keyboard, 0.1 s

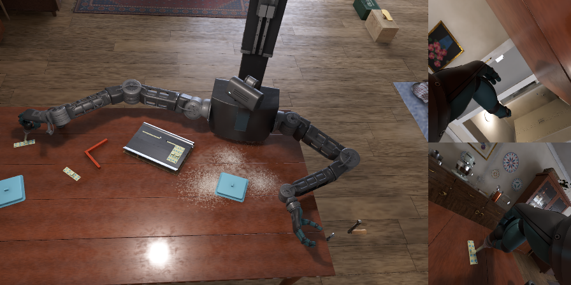R -806 1262 985, -51 85 11, -84 -52 15, 27, tips 16 27 124, 21 69 125, 5 69 124, -12 66 122. L 546 1305 488, 83 0 -55, 55 0 83, 75, tips 15 -2 125, 21 -92 126, 4 -92 125, -12 -92 122. Base. Camera 1419, 6 80 59, 100 -8 0

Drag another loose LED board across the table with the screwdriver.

R> a1 r6 w1 x15
